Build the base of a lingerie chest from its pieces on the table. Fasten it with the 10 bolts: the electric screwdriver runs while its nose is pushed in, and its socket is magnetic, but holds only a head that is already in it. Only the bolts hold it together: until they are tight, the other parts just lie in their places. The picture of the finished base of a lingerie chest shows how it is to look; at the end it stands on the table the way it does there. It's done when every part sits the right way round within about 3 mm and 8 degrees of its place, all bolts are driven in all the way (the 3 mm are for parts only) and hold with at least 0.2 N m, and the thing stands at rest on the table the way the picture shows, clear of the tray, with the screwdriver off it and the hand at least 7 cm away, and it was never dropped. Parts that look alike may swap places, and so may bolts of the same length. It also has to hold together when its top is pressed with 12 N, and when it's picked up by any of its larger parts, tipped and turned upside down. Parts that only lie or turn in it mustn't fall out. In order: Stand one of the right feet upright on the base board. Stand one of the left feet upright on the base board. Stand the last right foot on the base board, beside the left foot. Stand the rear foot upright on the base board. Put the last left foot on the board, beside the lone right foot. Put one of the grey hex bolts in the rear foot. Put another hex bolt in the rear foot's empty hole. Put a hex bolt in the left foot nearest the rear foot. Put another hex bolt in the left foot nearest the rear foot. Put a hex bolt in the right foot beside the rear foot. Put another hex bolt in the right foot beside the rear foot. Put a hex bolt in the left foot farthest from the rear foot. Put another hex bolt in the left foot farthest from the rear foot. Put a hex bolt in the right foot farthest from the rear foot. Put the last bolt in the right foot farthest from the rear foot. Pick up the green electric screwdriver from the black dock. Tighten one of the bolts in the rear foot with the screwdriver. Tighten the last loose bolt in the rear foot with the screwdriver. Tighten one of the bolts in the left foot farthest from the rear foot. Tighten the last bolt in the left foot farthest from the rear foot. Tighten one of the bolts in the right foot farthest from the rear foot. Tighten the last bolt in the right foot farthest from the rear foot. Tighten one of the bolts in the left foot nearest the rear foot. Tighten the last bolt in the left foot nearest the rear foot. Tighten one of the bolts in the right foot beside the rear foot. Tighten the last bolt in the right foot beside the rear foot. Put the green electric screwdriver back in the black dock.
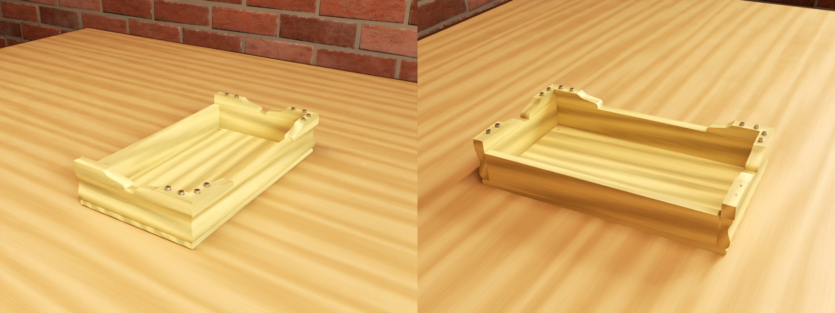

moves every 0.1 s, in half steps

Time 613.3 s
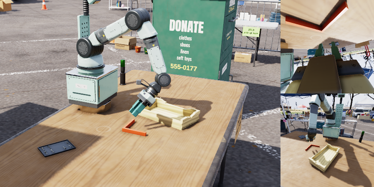C519 R489666640436573478532500405028e497551672

R427508432507532481500
R428510436505534481500
R424510439503534481500
R423510443501532480500
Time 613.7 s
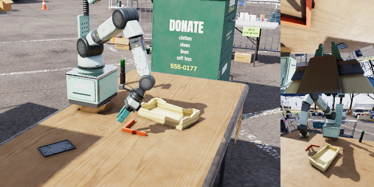C519 R473669626444583496508500400028e482548658

R419510446501532480500
R419508446499532482500
R417508448499532482500e412496453
R416508454497532480500
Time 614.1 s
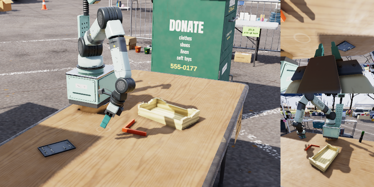C519 R455671615457590508483500401028e464547647

R412508455495532481500
R414510456495530481500
R413510461495530481500
R411510463493532483500
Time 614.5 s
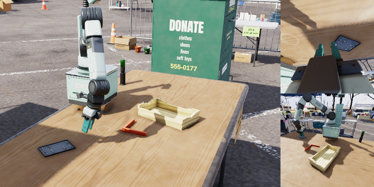C519 R435673606473595513460501408028e444547641

R410512465491534483500
R413514471489532483500
R411514475489532483500
R405518476487532484500
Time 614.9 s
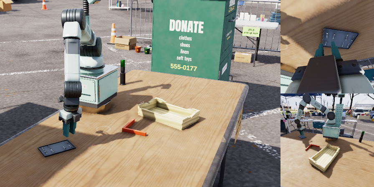C519 R416676600488599510439501421028e424549639

R406522480488532486500
R410522483486532486500
R421528488488528488500
R436532494491520491500
